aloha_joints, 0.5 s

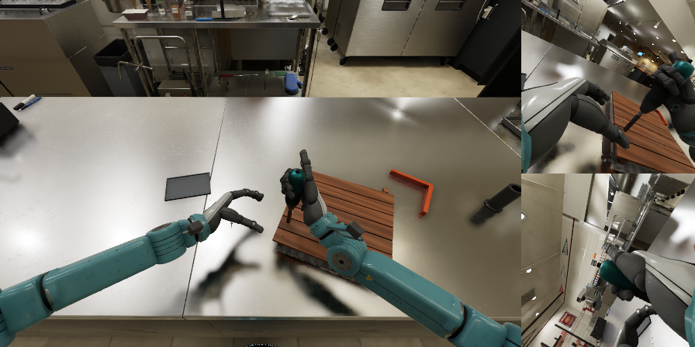R joints 21 32 -51 104 -127 -24 -100, 467 -28 232, 16 90 40, 98 -17 1, 0, tips 66 96 78, 20 29 79, 5 25 65. L joints 34 40 -65 103 -5 -6 125, 456 6 105, -1 -95 -31, -100 1 0, 81, tips 15 1 126, 21 -93 125, 4 -95 125. Torso joints 298. Base. Head 0 48. Camera 151 0 591, 67 0 -74, 0 -100 0
[0.592, 0.691, -1.134, 1.797, -0.084, -0.110, 2.185, 0.84, 0.015, 0.001, 0.126, 0.021, -0.093, 0.125, 0.004, -0.095, 0.125, 0.367, 0.566, -0.896, 1.812, -2.209, -0.421, -1.739, 0.00, 0.066, 0.096, 0.078, 0.020, 0.029, 0.079, 0.005, 0.025, 0.065, 0.298, 0.000, 0.000, 0.000, -0.001, 0.839]

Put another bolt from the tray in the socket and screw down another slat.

[0.422, 0.520, -0.923, 1.704, -0.070, 0.125, 2.186, 0.56, 0.015, -0.012, 0.124, 0.021, -0.078, 0.125, 0.004, -0.081, 0.124, 0.369, 0.569, -0.901, 1.808, -2.214, -0.424, -1.739, 0.00, 0.065, 0.096, 0.080, 0.021, 0.029, 0.069, 0.005, 0.029, 0.060, 0.298, 0.000, 0.000, 0.000, -0.001, 0.838]
